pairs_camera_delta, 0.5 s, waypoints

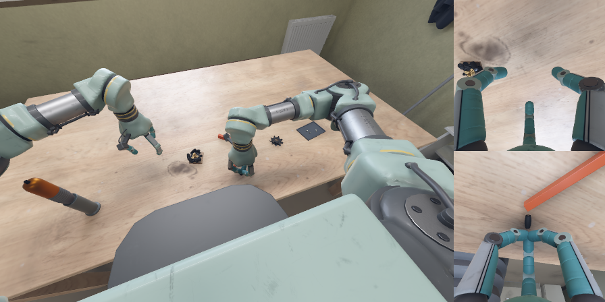R 62 76 606, 10 63 77, 99 -14 -1, 0, tips 0 -9 142, 6 1 139, -5 1 140. L -290 -18 596, 0 58 82, -88 39 -28, 83, tips 0 50 147, 43 -25 146, -43 -24 146. Base. Camera 1337, 0 -57 -82

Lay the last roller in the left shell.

R: position x=-3 y=+8 z=+11 rotation rx=+4.2 ry=-2.0 rz=+6.0 grip=+22 thumb thumb_x=+0 thumb_y=-11 thumb_z=+4 index index_x=+11 index_y=+8 index_z=+7 middle middle_x=-11 middle_y=+8 middle_z=+7 | L: position x=+0 y=+0 z=+0 grip=+1 thumb thumb_x=+0 thumb_y=+0 thumb_z=+0 index index_x=+0 index_y=+0 index_z=+0 middle middle_x=+0 middle_y=+0 middle_z=+0 | base forward=+0 left=+0 turn_left=+0.0
